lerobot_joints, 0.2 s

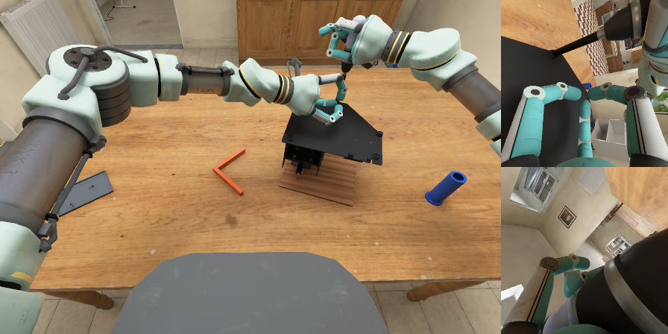R joints 71 46 -58 79 -53 37 12, 695 -173 371, 57 82 -3, -81 56 -16, 2, tips 0 0 136, -5 -3 82, 14 -16 80. L joints 94 5 -110 73 -7 16 -78, 588 -227 248, 16 -93 -34, 20 -30 93, 13, tips 0 14 133, 12 -7 133, -13 -7 133. Torso joints 327. Base. Camera 102 -2 596, 63 -1 -77, -1 -100 0
{"right_j1.pos": 71.3, "right_j2.pos": 46.4, "right_j3.pos": -58.3, "right_j4.pos": 79.0, "right_j5.pos": -53.5, "right_j6.pos": 37.1, "right_j7.pos": 12.0, "right_grip.pos": 1, "right_thumb_x.pos": 0.0, "right_thumb_y.pos": 0.3, "right_thumb_z.pos": 135.9, "right_index_x.pos": -4.8, "right_index_y.pos": -3.0, "right_index_z.pos": 82.5, "right_middle_x.pos": 13.6, "right_middle_y.pos": -16.0, "right_middle_z.pos": 79.9, "left_j1.pos": 94.1, "left_j2.pos": 5.4, "left_j3.pos": -109.7, "left_j4.pos": 73.0, "left_j5.pos": -7.2, "left_j6.pos": 16.0, "left_j7.pos": -77.6, "left_grip.pos": 9, "left_thumb_x.pos": 0.0, "left_thumb_y.pos": 14.1, "left_thumb_z.pos": 132.6, "left_index_x.pos": 12.3, "left_index_y.pos": -7.4, "left_index_z.pos": 132.8, "left_middle_x.pos": -12.7, "left_middle_y.pos": -6.9, "left_middle_z.pos": 132.8, "t1.pos": 326.8, "forward.pos": 0.0, "left.pos": 0.0, "turn_left.pos": 0.0}

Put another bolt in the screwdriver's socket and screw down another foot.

{"right_j1.pos": 69.8, "right_j2.pos": 46.0, "right_j3.pos": -57.1, "right_j4.pos": 78.7, "right_j5.pos": -52.6, "right_j6.pos": 37.2, "right_j7.pos": 10.3, "right_grip.pos": 3, "right_thumb_x.pos": 0.0, "right_thumb_y.pos": 0.4, "right_thumb_z.pos": 135.9, "right_index_x.pos": 9.3, "right_index_y.pos": 18.1, "right_index_z.pos": 22.6, "right_middle_x.pos": -21.4, "right_middle_y.pos": 2.0, "right_middle_z.pos": 19.9, "left_j1.pos": 94.1, "left_j2.pos": 5.3, "left_j3.pos": -109.7, "left_j4.pos": 72.8, "left_j5.pos": -7.2, "left_j6.pos": 16.2, "left_j7.pos": -77.7, "left_grip.pos": 9, "left_thumb_x.pos": 0.0, "left_thumb_y.pos": 14.2, "left_thumb_z.pos": 132.6, "left_index_x.pos": 12.4, "left_index_y.pos": -7.4, "left_index_z.pos": 132.7, "left_middle_x.pos": -12.6, "left_middle_y.pos": -6.8, "left_middle_z.pos": 132.5, "t1.pos": 326.7, "forward.pos": 0.0, "left.pos": -0.1, "turn_left.pos": 0.0}
